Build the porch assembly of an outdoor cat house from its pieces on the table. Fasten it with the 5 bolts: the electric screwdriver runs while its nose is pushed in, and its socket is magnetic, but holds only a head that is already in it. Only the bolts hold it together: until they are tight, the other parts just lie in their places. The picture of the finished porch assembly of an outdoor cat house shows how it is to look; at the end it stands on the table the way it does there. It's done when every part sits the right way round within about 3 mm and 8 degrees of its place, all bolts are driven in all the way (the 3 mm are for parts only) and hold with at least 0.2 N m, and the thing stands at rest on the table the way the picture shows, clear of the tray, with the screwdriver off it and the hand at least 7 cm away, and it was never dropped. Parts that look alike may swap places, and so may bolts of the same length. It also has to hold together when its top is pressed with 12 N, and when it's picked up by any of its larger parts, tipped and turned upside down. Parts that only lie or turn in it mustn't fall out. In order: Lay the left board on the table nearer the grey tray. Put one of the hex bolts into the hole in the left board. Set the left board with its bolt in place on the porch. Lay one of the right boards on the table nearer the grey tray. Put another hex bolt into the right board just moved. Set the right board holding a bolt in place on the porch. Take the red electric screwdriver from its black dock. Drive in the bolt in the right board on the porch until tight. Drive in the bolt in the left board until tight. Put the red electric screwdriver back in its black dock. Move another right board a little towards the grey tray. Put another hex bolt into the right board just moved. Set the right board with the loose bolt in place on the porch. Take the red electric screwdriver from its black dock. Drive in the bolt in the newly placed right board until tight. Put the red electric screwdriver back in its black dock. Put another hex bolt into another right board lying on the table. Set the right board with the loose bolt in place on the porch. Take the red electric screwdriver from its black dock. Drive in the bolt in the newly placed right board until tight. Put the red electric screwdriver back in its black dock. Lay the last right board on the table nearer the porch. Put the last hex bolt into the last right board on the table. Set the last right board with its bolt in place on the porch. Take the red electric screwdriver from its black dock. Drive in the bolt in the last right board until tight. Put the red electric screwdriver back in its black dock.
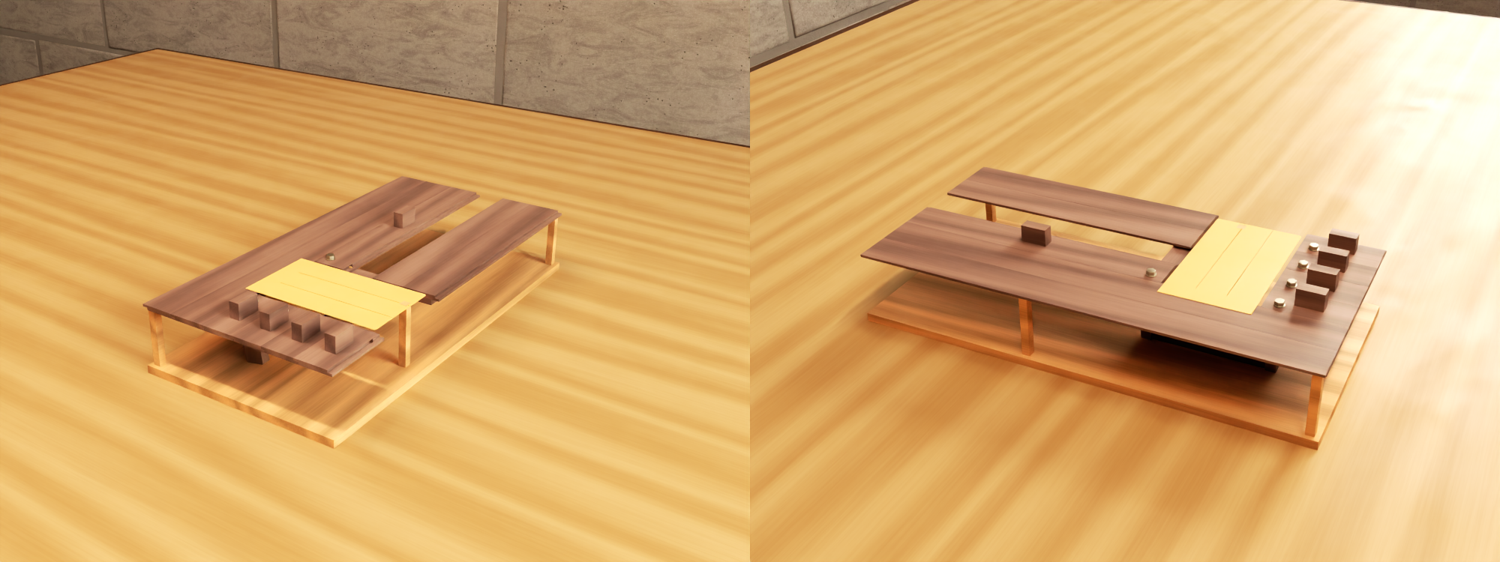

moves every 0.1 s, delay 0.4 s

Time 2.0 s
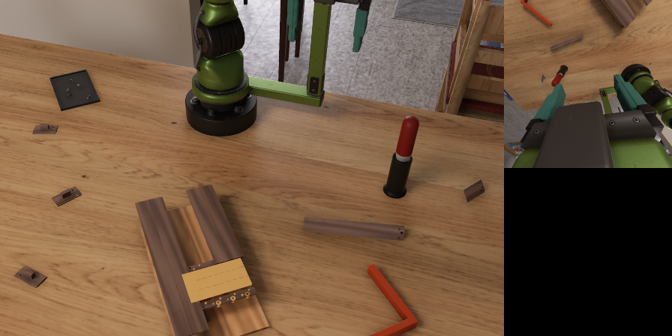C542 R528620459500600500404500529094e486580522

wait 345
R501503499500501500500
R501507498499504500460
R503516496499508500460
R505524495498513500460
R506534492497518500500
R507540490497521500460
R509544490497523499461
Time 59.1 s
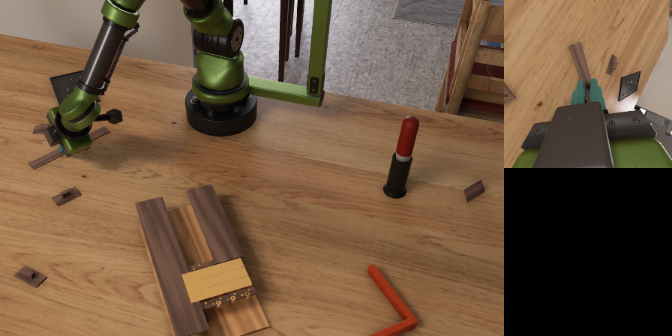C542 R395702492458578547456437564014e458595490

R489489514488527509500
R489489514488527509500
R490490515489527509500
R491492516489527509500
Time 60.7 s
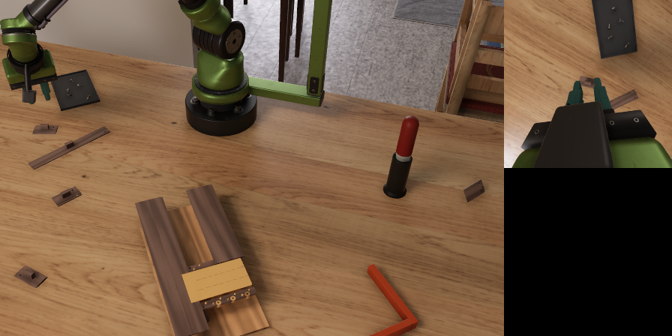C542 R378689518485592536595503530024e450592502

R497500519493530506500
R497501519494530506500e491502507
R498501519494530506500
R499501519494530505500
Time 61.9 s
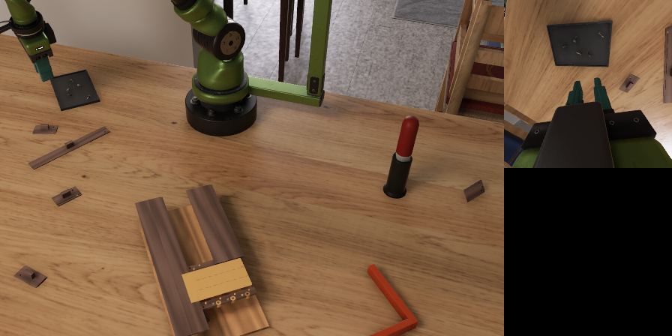C542 R376690541497598519550518415024e440595507

R505511519496530503500
R505511519496530502500
R505512519495529501500
R505512519495529501500
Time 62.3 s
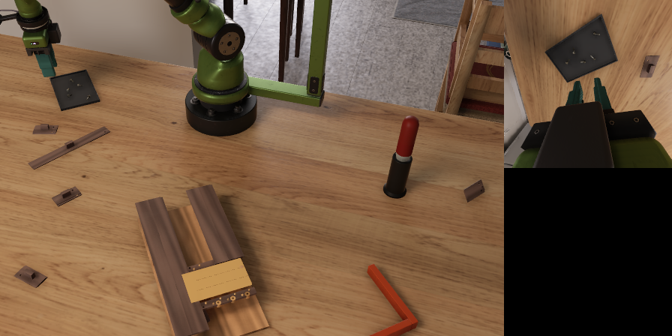C542 R376693549499599512507512401024e435598508

R505513517496526501500e488508509
R505513514497522501500
R504513510498516501500
R502512507499510501500
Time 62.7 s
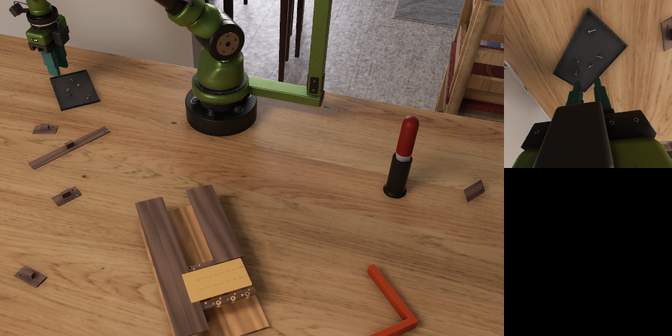C542 R379699559501600504458504409024e427603512

R501509503
R500506501500501500500
hold
hold
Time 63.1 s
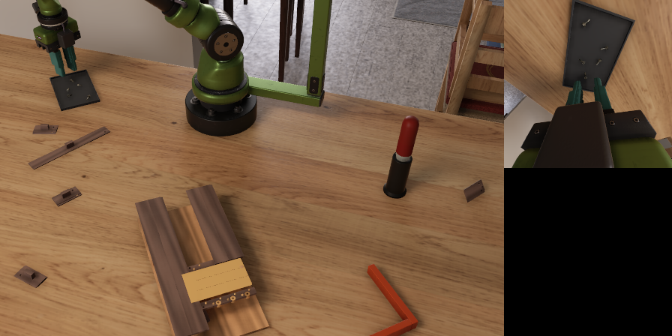C542 R380704564500600500434500425024e424606514

hold
hold
hold
hold
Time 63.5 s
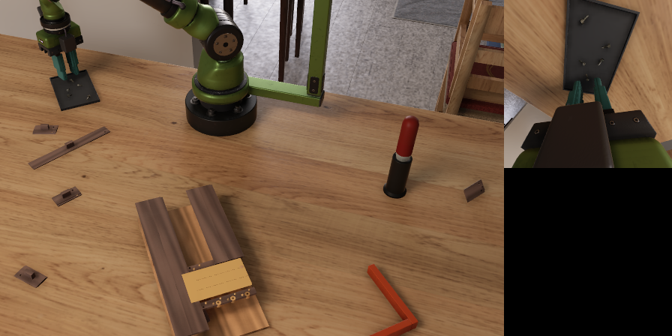C542 R381707565500600500431500427024e422608514

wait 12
R500500500500500500488
R500501500
R499502500
R498502501500499500500
R498503502
R499504501500499500500
R499505500
R500505500e496507495
R500505500
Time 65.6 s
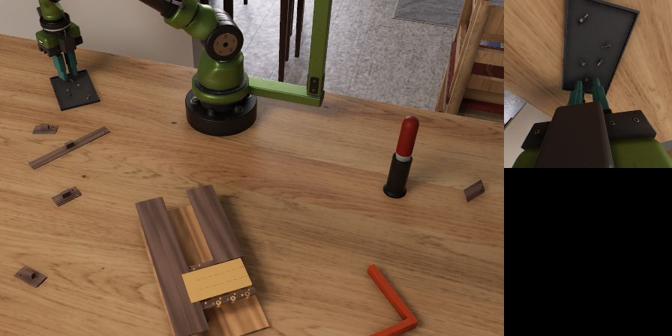C542 R380707565500600500432500427013e422608515

R500504500
R500504500
R500504500
R500503500
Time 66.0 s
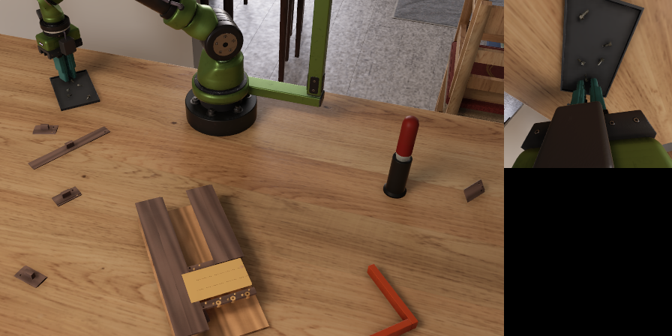C542 R380709565500600500432500426012e421610514

R500500500
hold
hold
hold
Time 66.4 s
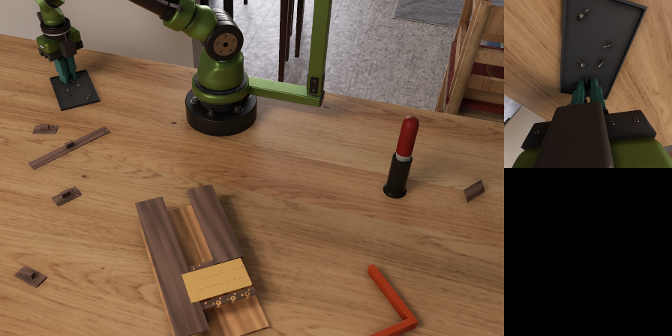C542 R380711565500600500433500426012e420611514

hold
hold
R500500500500500500488
hold
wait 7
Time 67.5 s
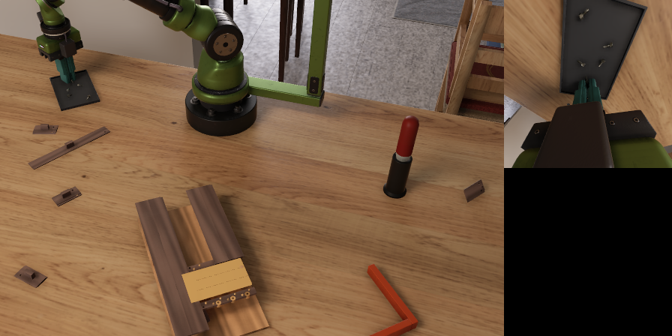C542 R380711565500600500432500426006e420611514

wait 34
R500499500
R500498500
R500495500
R501492500
R502489498500497499500
R505489494499492497500
R509490489499486495500
R513492484499480493500
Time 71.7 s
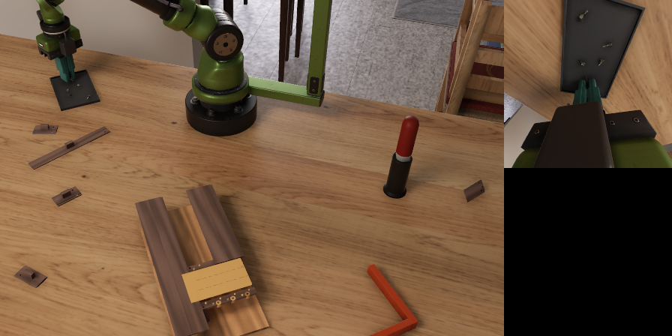C542 R380709565500600500432500426006e420610514

R517493480498475491500
R519494478497472490500
R519494478497471490500
R519495479497470490500
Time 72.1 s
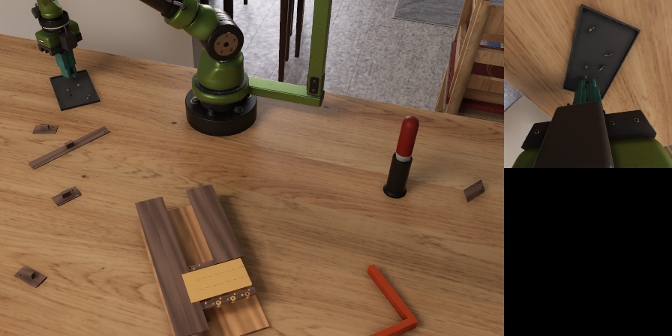C542 R383705562505600499445502417006e423607513

R519495480496470490500
R519494482496471490500
R519494484496472490500
R519494485495471490500
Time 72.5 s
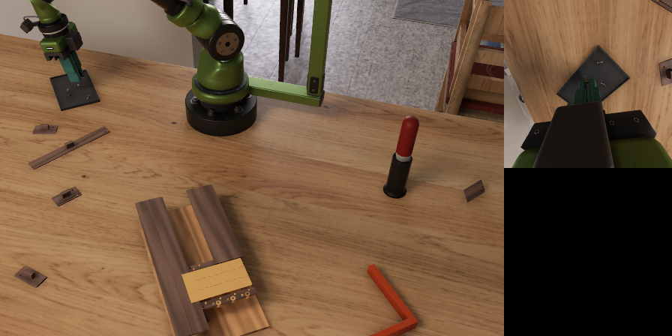C542 R391702553519598501484504401006e428603510

R519495485495471489500
R518495486495471489500
R517495488495472489500
R516496490495472489500e508494501
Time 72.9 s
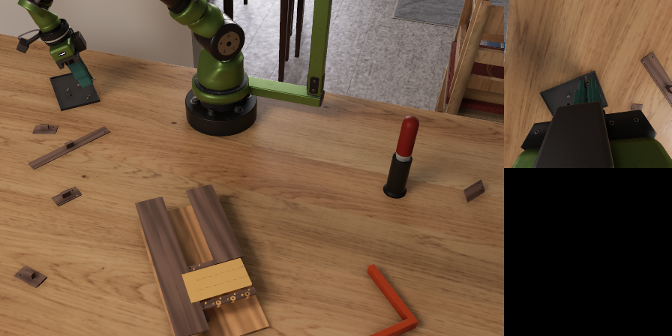C542 R400699544533594507533496406006e435598508

R516498490494472489500
R515499491494473489500
R515499492494473489500
R514498493495472489500
